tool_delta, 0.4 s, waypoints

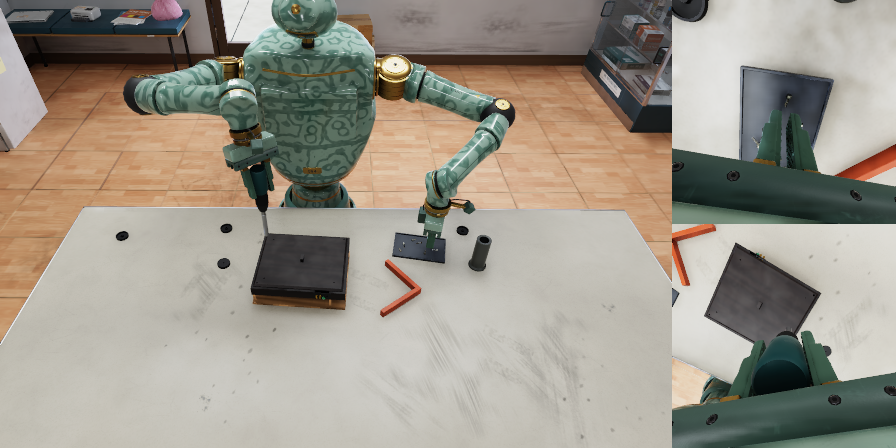R -174 692 870, 15 97 -20, -79 0 -61, 37. L 268 958 964, 0 100 0, -27 0 -96, 8. Base. Camera 991, 0 68 74, 100 0 0

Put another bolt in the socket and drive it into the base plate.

R500500499500500500463 L504500505500500502501 B500500500
